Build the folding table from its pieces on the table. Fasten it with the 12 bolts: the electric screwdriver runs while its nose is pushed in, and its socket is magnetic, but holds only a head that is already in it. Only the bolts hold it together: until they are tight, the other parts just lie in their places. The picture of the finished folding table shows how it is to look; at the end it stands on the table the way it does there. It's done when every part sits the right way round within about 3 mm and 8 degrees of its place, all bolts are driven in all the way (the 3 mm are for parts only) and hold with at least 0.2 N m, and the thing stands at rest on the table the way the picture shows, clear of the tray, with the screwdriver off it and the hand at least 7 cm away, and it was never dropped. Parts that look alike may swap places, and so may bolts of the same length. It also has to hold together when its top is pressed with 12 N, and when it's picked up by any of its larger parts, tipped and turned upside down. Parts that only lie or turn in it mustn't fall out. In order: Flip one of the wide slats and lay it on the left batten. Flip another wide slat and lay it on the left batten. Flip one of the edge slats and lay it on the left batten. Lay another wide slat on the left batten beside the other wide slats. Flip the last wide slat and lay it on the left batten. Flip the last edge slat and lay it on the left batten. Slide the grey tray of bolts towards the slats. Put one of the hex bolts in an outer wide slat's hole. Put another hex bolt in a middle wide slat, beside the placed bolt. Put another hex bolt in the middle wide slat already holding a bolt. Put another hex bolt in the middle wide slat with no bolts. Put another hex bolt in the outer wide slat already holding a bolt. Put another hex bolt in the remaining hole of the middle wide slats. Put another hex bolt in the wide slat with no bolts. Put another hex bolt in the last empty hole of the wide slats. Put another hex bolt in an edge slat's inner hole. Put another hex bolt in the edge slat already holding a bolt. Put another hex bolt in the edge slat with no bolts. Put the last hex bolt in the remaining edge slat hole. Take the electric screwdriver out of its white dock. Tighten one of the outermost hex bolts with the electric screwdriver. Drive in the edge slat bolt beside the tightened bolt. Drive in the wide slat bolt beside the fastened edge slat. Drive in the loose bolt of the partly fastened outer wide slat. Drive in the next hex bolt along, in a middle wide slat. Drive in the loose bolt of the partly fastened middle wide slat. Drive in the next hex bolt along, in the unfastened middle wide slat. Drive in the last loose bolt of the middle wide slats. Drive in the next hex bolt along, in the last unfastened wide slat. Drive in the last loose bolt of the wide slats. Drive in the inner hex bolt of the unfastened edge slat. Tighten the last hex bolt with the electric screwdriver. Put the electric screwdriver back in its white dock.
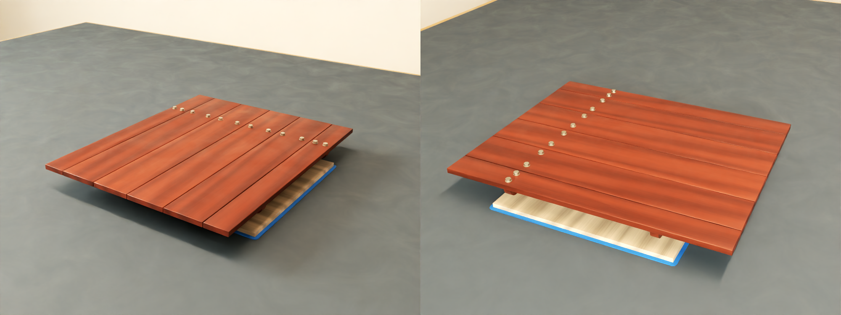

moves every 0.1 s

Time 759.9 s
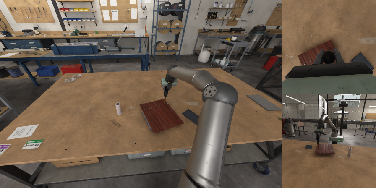C536 R553621435503590543600500494033e567556323

hold
R500504500
hold
hold
hold
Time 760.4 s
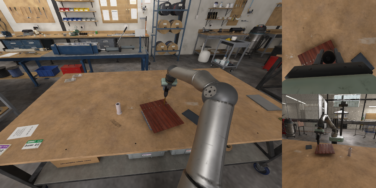C536 R553621435503590543600500494033e567556323

hold
hold
R500504500
hold
hold
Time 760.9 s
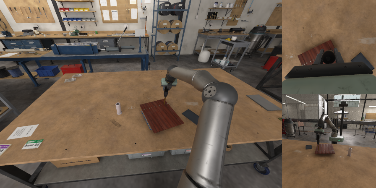C536 R553621435503590543600500494033e567556323

hold
R500504500
hold
hold
R500504500
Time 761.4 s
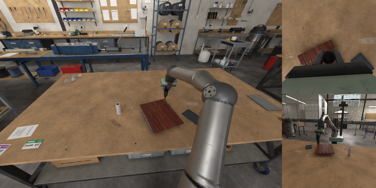C536 R553621435503590543600500494033e567556323

hold
R500505500
hold
hold
hold
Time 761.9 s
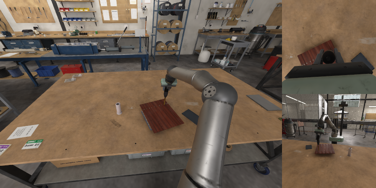C536 R553621435503590543600499494033e567556323

R501504500
hold
hold
hold
hold
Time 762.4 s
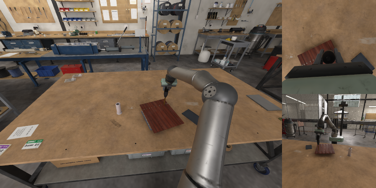C536 R553621435503590542600500494033e567556323

hold
hold
R500504500
hold
hold
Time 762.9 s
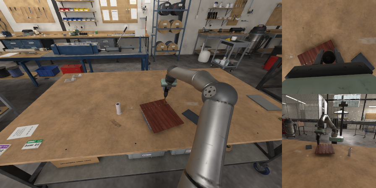C536 R553622435503590542600500494033e567556323

hold
hold
hold
hold
hold
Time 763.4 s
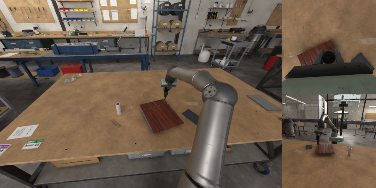C536 R553622435502590543600500495033e567556323

R500504500
hold
hold
hold
hold
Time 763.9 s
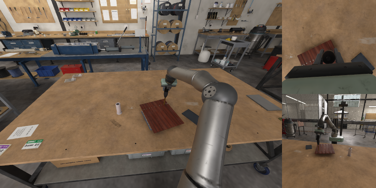C536 R553622435503590542600500494033e567556323

hold
hold
hold
hold
hold
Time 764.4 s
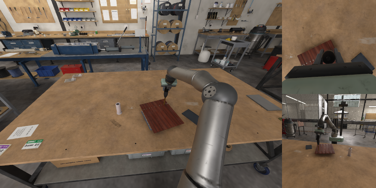C536 R553622435503590542600500494033e567556323

hold
hold
hold
hold
hold
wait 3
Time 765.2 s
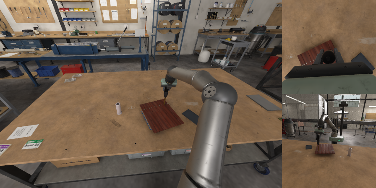C536 R553622435503590542600500494033e567556323

hold
hold
hold
hold
hold
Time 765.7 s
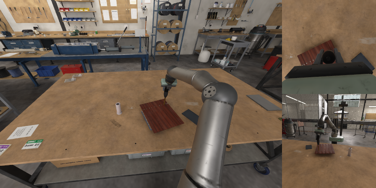C536 R553622435503590542600500494033e567556323

hold
hold
hold
R500502500
R501498500
R501494500
